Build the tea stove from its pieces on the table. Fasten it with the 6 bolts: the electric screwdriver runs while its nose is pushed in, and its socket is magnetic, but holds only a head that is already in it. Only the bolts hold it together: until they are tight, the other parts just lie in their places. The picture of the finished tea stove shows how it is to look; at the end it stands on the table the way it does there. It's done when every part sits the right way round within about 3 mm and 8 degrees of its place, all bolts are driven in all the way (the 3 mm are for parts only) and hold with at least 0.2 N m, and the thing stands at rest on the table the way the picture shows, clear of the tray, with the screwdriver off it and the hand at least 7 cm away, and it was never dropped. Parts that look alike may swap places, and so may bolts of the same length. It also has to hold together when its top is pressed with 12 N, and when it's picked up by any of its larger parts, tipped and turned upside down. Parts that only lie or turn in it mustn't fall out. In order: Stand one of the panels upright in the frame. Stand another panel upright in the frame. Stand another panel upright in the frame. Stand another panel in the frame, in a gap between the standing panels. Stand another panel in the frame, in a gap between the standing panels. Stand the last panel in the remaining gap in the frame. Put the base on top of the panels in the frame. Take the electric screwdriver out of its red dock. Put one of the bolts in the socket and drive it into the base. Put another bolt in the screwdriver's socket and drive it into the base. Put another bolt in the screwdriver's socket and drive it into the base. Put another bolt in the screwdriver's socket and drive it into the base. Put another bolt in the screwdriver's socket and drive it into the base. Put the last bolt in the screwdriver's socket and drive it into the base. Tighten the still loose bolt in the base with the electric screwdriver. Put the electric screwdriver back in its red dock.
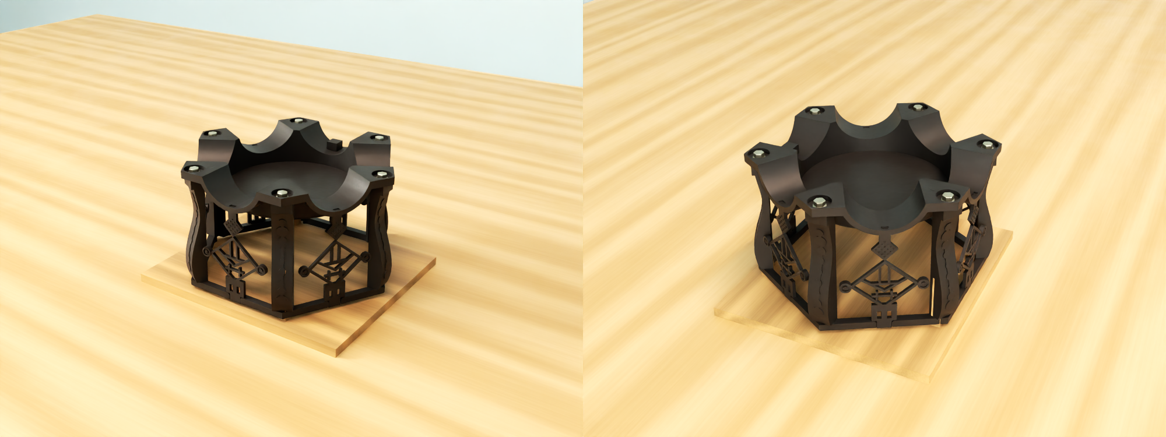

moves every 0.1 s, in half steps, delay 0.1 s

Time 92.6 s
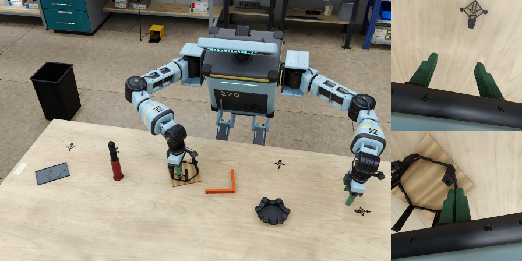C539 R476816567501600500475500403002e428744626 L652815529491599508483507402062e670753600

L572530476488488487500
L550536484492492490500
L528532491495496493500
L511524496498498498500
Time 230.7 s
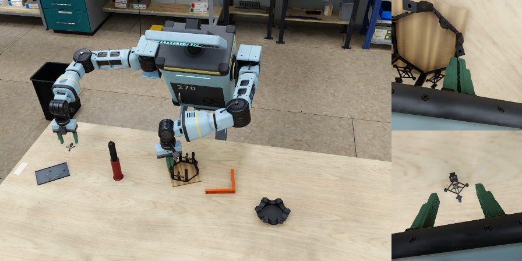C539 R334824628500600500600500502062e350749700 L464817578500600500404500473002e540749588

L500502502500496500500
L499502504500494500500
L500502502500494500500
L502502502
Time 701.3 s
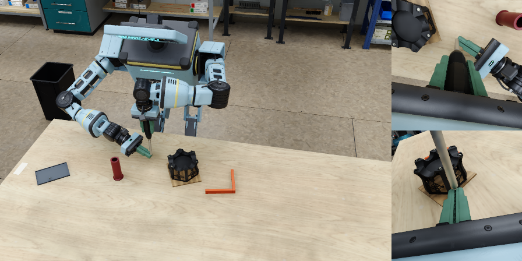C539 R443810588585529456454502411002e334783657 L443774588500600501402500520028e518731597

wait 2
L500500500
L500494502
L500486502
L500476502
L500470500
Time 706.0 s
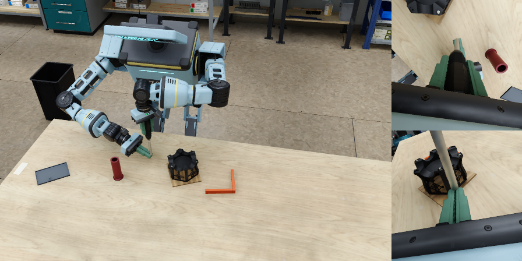C539 R443810588585529456454502411002e334783657 L442774588500600501421501439028e518730597

L498502502500598500500
L498502502500612502500
L498500500500614502500
L498500498500616502500e498506500
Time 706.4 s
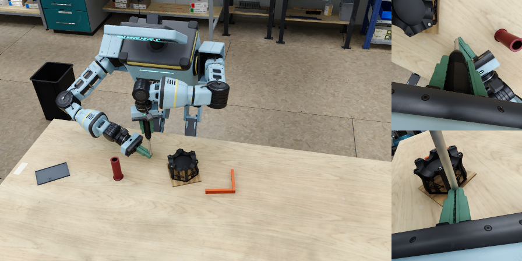C539 R442810588585529456454502411001e334783657 L442774588501600501400501495028e517732597

L501500496502614502500
L503500496500614502500
R502500502500500500500 L502504498500602502500
L500500500498556502500
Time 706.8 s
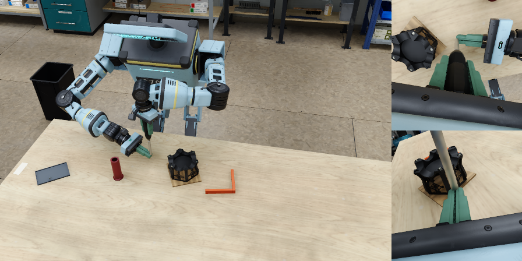C539 R442810588585529456453502411001e334782657 L442774588501600502432499573028e517734597

L498500500498502500500
L498500500498444500500
L500502500498404500500e504490501
L500502500498388502500
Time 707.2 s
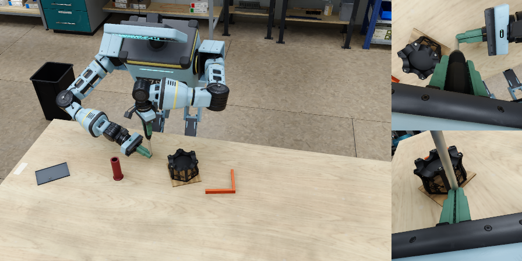C539 R442810588585529456453502412001e334782657 L442774588501600501436499577028e517734597

L500502500500398502500
L498500500498444502500
L498502500498484500500
hold
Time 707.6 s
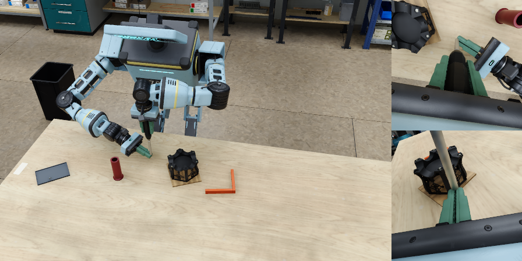C539 R442810588585529456453502412002e334783657 L442774588500600502402500521028e517732597

L500502500500500502500
hold
hold
hold
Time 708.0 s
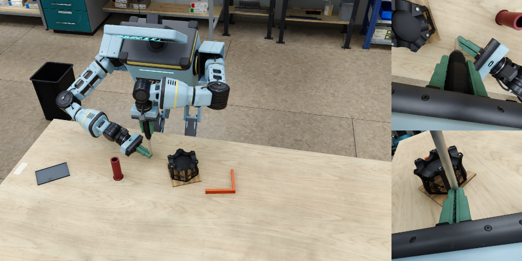C539 R442810588585529456453502412002e334783657 L442774588500600502402500520028e517732597

hold
R500500500500500500514
R502500500500500500510
hold
hold
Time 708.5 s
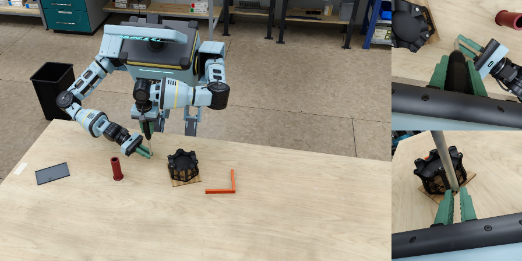C539 R443810588585529456453501412012e334783657 L442775588500600501402500520028e518733597

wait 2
L498498500
L498492500
L498482500
L500472498
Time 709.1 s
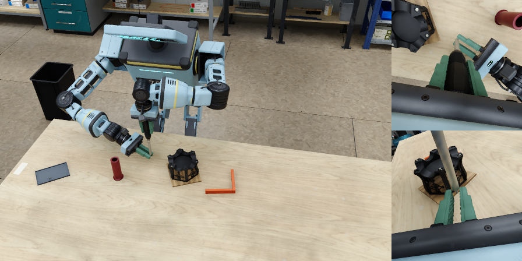C539 R443810588585529456453502412012e334783657 L442774588500600501402500520028e517732597

L501468496
L502474498
R498500500 L502484500
hold
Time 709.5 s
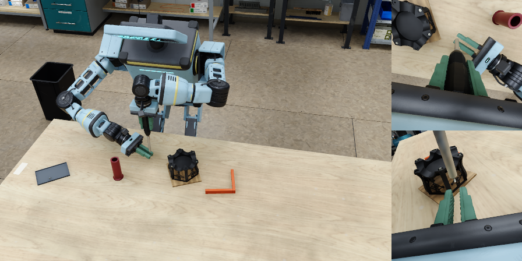C539 R443810588585529456453502412012e334783657 L442768588500600501402499520028e517730597

hold
L500498500
hold
hold
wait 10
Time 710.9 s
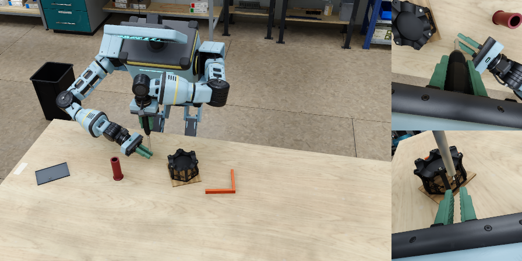C539 R442810588585529456453502412012e334783657 L442768588500600501402500520028e517729597

hold
R502500502500498500500 L502498500
R507502507498494498500e499492494 L508498502
R509502508497490495500 L511498504
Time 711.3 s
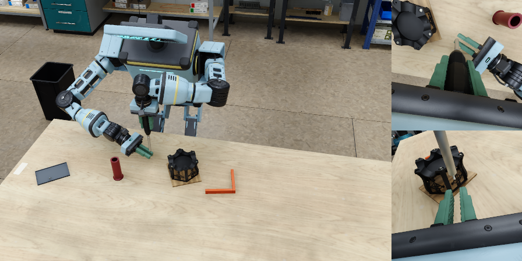C539 R443810589585529457455501411012e334783657 L443768588500600501402500520028e517729597

R511504504497488493500e508510500 L519500508
R515504507496484491500 L531500510
R520504514494480489500 L540502512
R519502516494478489500 L550502516
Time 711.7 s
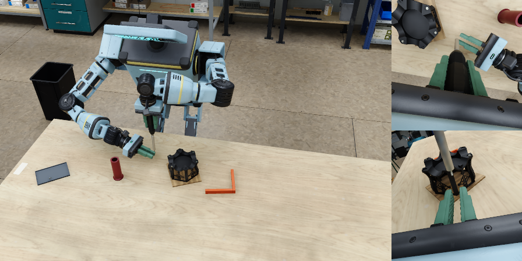C539 R446811591591523466464502407012e336787658 L448768589500600501402499521028e522730598

R516500513496482491500 L565500520e565498513
R512502511495488493500 L579502522500500498500
R507500506497494495500 L581504523
L573506521
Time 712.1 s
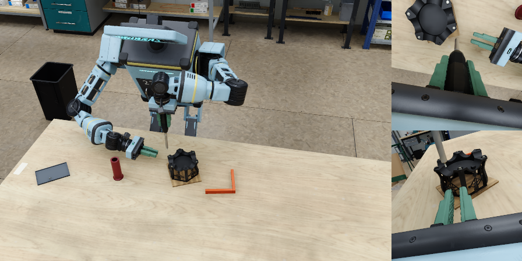C539 R449811593596516476476500403012e342798662 L463769594500600501402500520028e536731600

L558512518
L538516514
L519514508500500500500
L505508503
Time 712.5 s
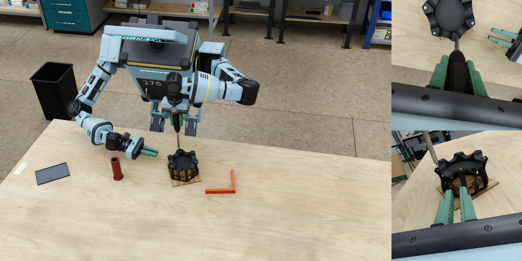C539 R449811593596515476476500403012e343798662 L474772597500600501402500520028e548733605

L502504500
hold
hold
hold
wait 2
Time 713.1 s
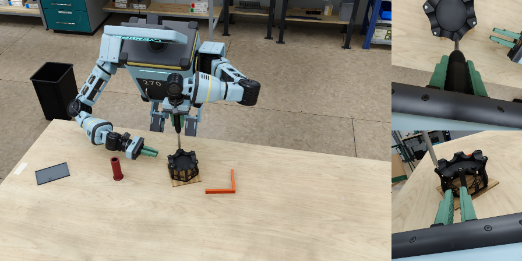C539 R449811593596515476476500403012e343798662 L475773597500600501402500520028e549734605

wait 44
L500498502
L499498504
L500500502
L500504502
L500504502
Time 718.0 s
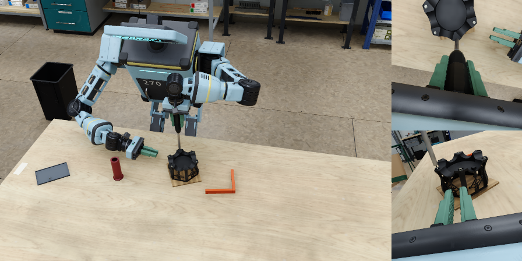C539 R449811593596515476476500403012e343798662 L475773597500600501402500520028e549734605

L500504502
hold
L500502500
hold
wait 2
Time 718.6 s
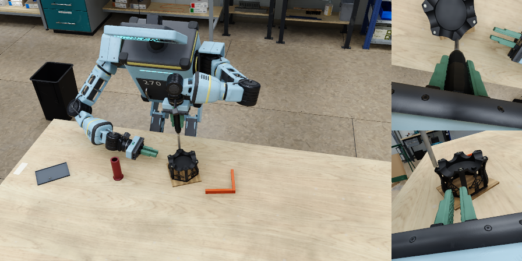C539 R449811593596515476476500403012e343798662 L475774598500600501402500520028e549735605

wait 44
L500500498
hold
L500498498
L500496500
hold
L500500500
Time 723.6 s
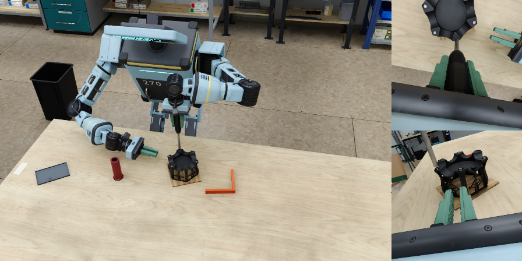C539 R449811593596515476476500403012e343798662 L475774597500600501402500520028e549735605

hold
L500502500
hold
hold
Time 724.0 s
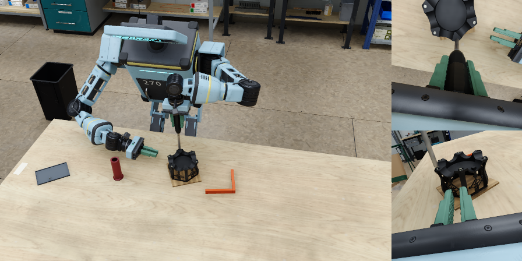C539 R449811593596515476476500403012e343798662 L475774598500600501402500520028e549735605

hold
hold
hold
L500498500
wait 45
L502500500
hold
L500502500
hold
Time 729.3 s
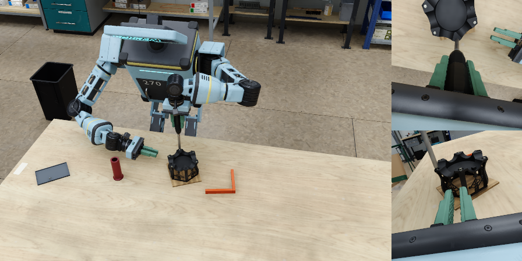C539 R449811593596515476476500403012e343798662 L475774598500600501402500520028e550735605

L500502500
hold
L500500502
hold
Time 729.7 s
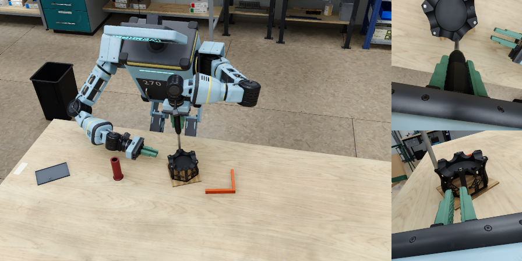C539 R449811593596515476476500403012e343798662 L475775598500600501402500520028e550735605

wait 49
L500500500
L500500498
hold
hold
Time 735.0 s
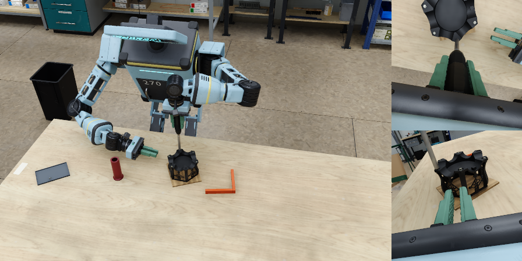C539 R449811593596515476476500403012e343798662 L475775598500600501402500520028e550735605

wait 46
L500502500
L500504500
L500506500
R500502500
hold
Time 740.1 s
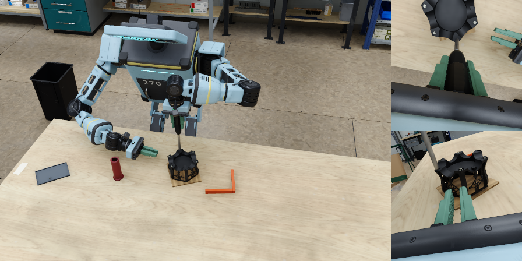C539 R449811593596515476476500403012e343798662 L475775598500600501402500520028e550736605

L500506500
hold
L500506500
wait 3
L500506500e495530495
hold
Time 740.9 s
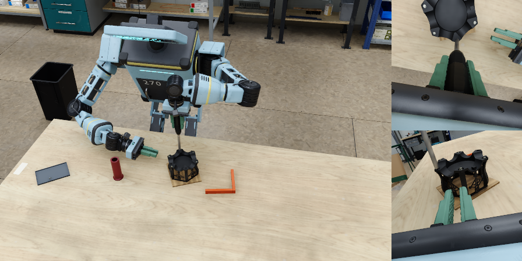C539 R449811593596515476476500403012e343798662 L475775598500600501402500520028e550736605

R491500504506500501500
R482496511511502504500 L500506500
R461496519523508509500
R441496529532510513500
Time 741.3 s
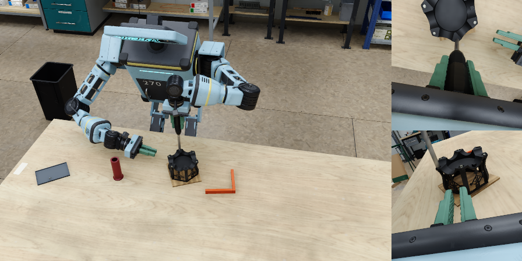C539 R446811595595519476474506403012e340797662 L475776598500600501402500520028e549739604

R423496539542512517500
R417496546547514518500
R413496545549516518500
R410498539549518518500
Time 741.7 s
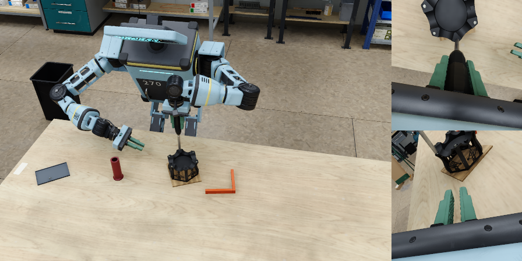C539 R429810604589538475462532413012e324779666 L475776598500600501402500520028e549739604

R407498526549520518500e457424538 L500508500
R402500511547522520500
R403506496545526519500
R404514489543528521500
